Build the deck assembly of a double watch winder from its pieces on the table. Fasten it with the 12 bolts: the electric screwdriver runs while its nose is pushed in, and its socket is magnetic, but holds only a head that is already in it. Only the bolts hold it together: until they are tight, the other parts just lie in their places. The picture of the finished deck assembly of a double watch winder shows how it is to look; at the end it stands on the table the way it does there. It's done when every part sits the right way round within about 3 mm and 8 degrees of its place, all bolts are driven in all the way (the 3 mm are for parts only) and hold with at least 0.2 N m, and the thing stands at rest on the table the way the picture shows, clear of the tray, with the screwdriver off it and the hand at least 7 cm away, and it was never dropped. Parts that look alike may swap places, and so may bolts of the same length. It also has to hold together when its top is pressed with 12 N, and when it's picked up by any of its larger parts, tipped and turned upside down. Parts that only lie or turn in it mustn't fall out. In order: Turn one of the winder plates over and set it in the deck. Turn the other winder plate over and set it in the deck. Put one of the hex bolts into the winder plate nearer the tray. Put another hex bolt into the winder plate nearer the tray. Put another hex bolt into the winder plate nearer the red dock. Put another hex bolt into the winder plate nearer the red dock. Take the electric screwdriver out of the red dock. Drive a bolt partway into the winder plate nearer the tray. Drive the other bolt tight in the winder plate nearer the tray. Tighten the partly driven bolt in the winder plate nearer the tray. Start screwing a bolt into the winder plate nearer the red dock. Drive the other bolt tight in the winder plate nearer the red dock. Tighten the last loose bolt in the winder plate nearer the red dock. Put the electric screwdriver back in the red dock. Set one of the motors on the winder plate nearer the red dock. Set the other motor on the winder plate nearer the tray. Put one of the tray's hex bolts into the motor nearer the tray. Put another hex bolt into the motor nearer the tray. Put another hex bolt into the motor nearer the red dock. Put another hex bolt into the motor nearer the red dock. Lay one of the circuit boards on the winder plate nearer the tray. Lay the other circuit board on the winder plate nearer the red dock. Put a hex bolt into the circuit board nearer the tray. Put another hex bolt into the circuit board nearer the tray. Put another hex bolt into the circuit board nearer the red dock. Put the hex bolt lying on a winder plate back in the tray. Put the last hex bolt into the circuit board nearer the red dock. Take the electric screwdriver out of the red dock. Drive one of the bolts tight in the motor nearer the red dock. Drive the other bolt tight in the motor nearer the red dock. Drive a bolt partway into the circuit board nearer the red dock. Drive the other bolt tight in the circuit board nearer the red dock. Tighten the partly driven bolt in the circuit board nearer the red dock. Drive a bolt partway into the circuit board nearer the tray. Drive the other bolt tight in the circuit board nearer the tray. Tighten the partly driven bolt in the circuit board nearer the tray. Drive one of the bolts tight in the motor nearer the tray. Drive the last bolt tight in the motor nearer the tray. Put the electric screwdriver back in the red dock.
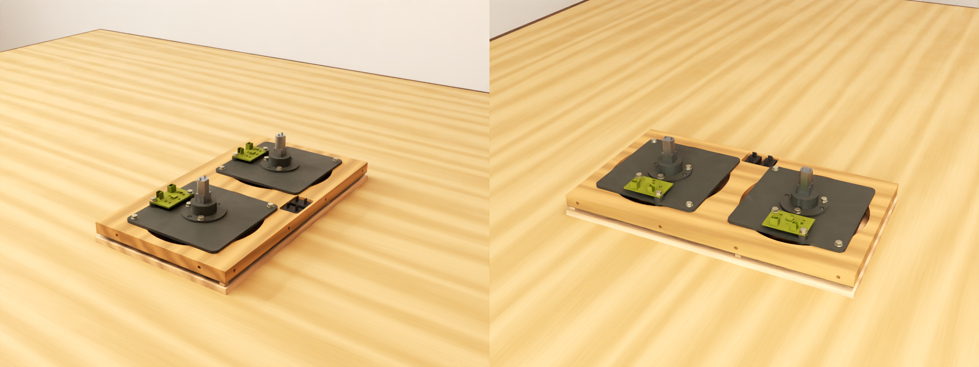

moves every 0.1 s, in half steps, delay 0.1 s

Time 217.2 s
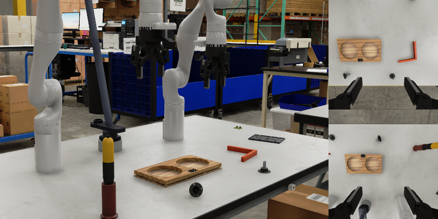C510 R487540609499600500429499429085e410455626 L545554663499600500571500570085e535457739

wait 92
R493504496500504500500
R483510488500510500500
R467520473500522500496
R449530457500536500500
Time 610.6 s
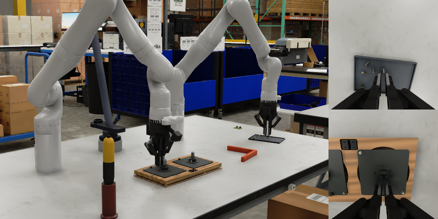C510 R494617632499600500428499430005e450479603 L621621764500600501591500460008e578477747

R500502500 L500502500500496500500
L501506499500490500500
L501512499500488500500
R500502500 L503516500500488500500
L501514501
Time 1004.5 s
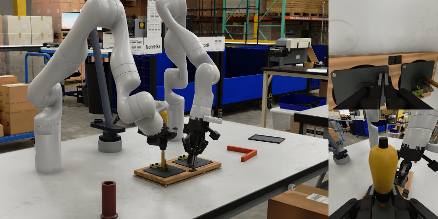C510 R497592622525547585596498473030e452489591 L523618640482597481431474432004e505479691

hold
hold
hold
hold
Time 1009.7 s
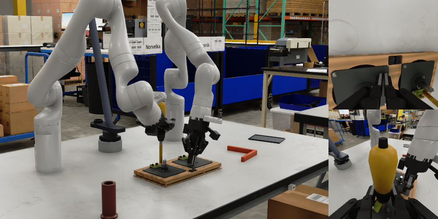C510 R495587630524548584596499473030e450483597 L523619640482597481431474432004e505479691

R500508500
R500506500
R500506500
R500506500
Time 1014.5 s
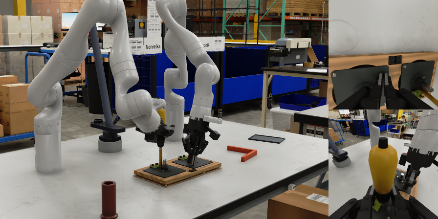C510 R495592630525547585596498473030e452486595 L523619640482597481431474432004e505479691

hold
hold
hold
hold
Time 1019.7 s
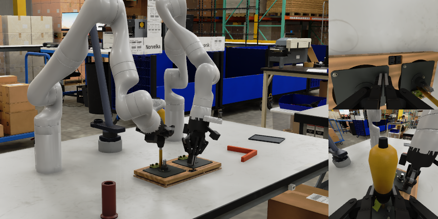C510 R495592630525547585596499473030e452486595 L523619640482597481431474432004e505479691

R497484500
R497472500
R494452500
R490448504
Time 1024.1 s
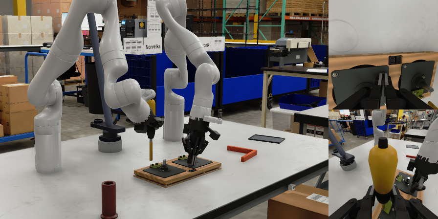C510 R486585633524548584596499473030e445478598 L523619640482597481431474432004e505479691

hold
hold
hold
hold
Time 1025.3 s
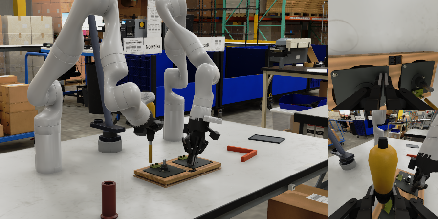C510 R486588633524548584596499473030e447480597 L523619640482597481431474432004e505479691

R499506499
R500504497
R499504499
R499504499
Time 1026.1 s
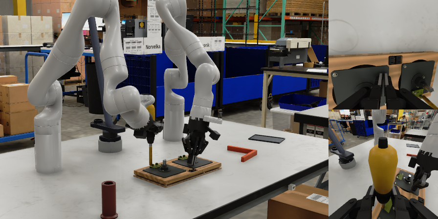C510 R486589633525547585596499473030e447482596 L523619640482597481431474432004e505479691

hold
R499504499
hold
R497504497
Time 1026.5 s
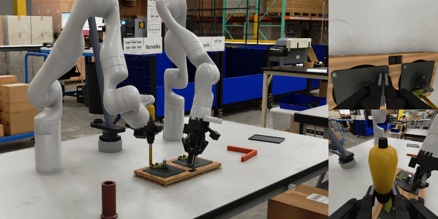C510 R486589633525547585596498473030e447481596 L523619640482597481431474432004e505479691

R500504497
R501506499
hold
hold
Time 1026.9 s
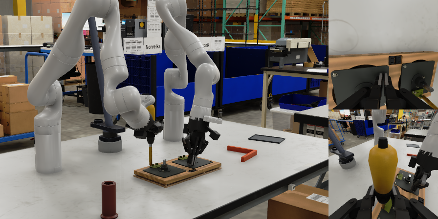C510 R486589633524547585596499473030e447481596 L523619640482597481431474432004e505479691

hold
hold
hold
hold
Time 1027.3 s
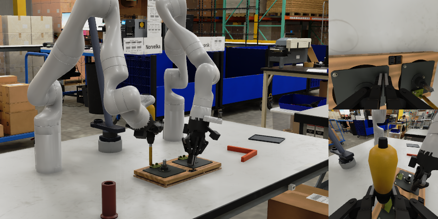C510 R486589633524547585596499473030e447481596 L523619640482597481431474432004e505479691

R500508497
R499510496
R500510497
R499510499
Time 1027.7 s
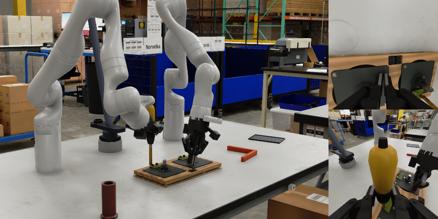C510 R486590633525547585596499473030e448482595 L523619640482597481431474432004e505479691

hold
R497510500
hold
hold
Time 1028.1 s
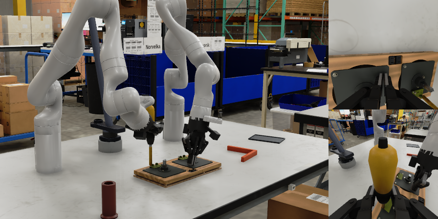C510 R486590633525547585596498473030e447482595 L523619640482597481431474432004e505479691

R497508497
R499508496
hold
R500508500
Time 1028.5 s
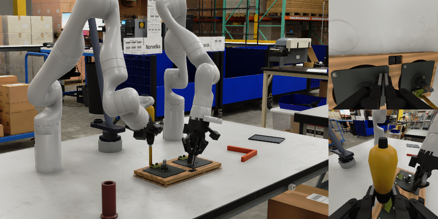C510 R486590633525547585596498473030e448482595 L523619640482597481431474432004e505479691

R500506500
R501504501
R503502500
R500498500
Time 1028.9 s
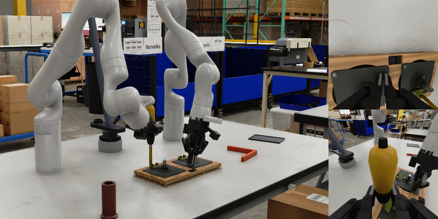C510 R486590633524548584596499473030e448482596 L523619640482597481431474432004e505479691

R500500500
hold
hold
hold
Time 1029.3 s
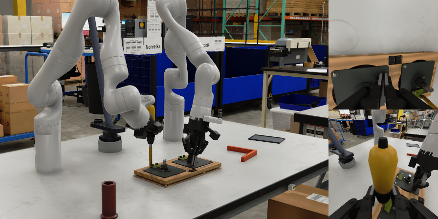C510 R486589633524548584596499473030e447481596 L523619640482597481431474432004e505479691

hold
hold
hold
hold
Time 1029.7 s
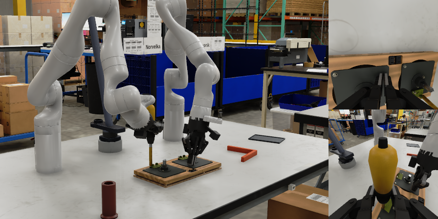C510 R486589633524548584596499473030e447481596 L523619640482597481431474432004e505479691

hold
hold
hold
hold
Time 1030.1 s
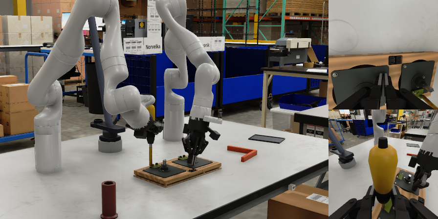C510 R486589633524548584596499473030e447481596 L523619640482597481431474432004e505479691

R499508499
R497518497
R497522497
hold
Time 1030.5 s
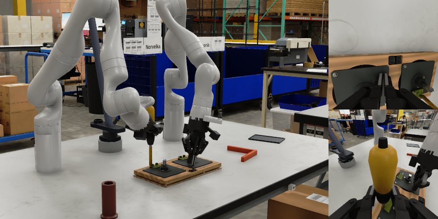C510 R486590633525547585596498473030e448482595 L523619640482597481431474432004e505479691

R499516499
hold
hold
hold
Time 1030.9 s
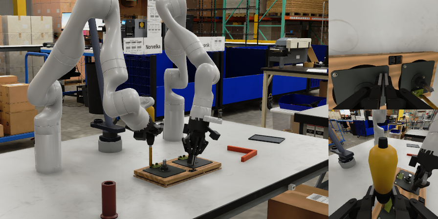C510 R486591633525547585596498473030e448483595 L523619640482597481431474432004e505479691

R499512499
R500504500
R501498501
R501496501
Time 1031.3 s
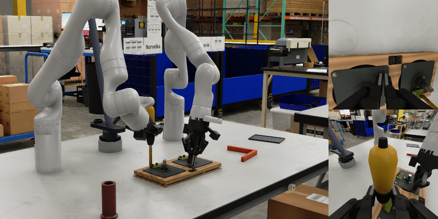C510 R486590633525547585596499473030e447482595 L523619640482597481431474432004e505479691

R500498500
hold
hold
hold
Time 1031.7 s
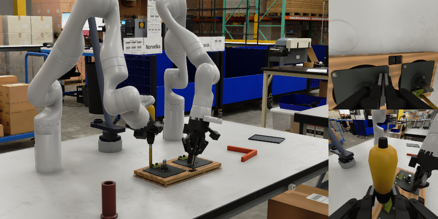C510 R486590633525548584596499473030e447481596 L523619640482597481431474432004e505479691

hold
hold
hold
hold
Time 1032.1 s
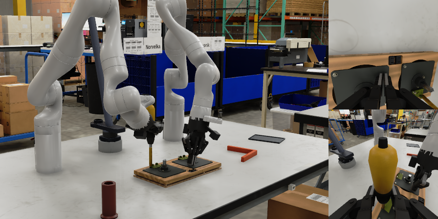C510 R486590633525548584596499473030e447481596 L523619640482597481431474432004e505479691

hold
hold
hold
hold
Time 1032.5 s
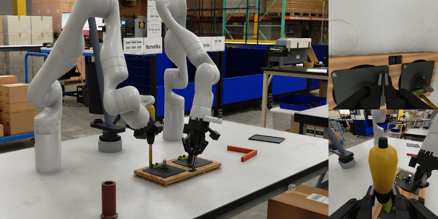C510 R486590633525548584596499473030e447481596 L523619640482597481431474432004e505479691

hold
hold
hold
hold
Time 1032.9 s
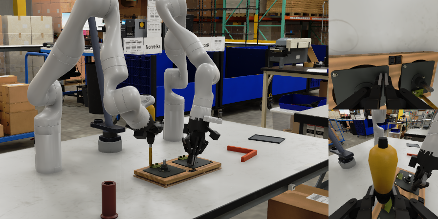C510 R486590633525548584596499473030e447481596 L523619640482597481431474432004e505479691

hold
hold
hold
hold
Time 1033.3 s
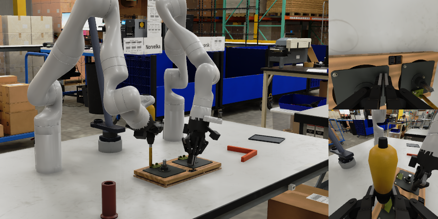C510 R486590633525548584596499473030e447481596 L523619640482597481431474432004e505479691

hold
hold
hold
hold
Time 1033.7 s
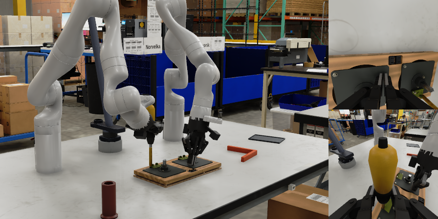C510 R486590633525548584596499473030e447481596 L523619640482597481431474432004e505479691

hold
hold
hold
hold
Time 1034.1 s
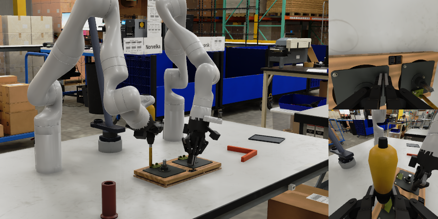C510 R486590633525548584596499473030e447481596 L523619640482597481431474432004e505479691

hold
hold
hold
hold
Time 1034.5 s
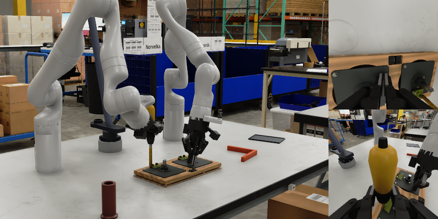C510 R486590633525548584596499473030e447481596 L523619640482597481431474432004e505479691

hold
hold
hold
hold
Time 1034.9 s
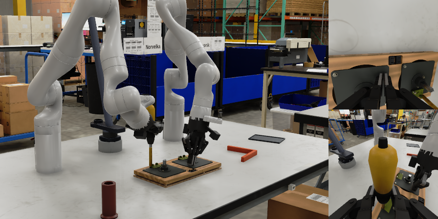C510 R486590633525548584596499473030e447481596 L523619640482597481431474432004e505479691

hold
R500498500
R500494500
R500486500
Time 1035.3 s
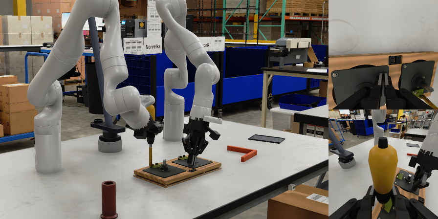C510 R486590633525548584596499473030e447481596 L523619640482597481431474432004e505479691

R500476500
R510474502
R523478504
R537484507
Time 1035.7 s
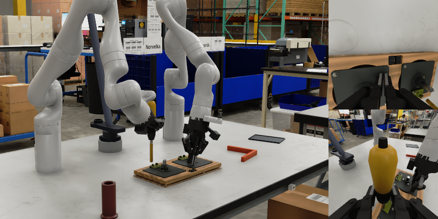C510 R488585634524548584596499473030e446479599 L523619640482597481431474432004e505479691

R545490510
R539496510
R524500505
R510504502e510504505
